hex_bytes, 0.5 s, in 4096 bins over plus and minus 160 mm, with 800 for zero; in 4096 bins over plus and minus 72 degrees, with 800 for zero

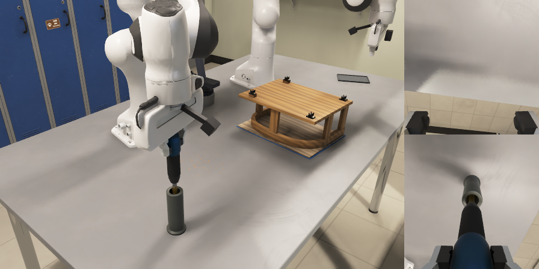R -63 385 667, 2 100 -1, -50 0 -87, 34. L 686 390 1434, 0 100 0, 51 0 86, 80. Camera 620, 0 47 88, 100 0 0

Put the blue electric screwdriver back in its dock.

7F680997F800800800FF2800800800800800800008
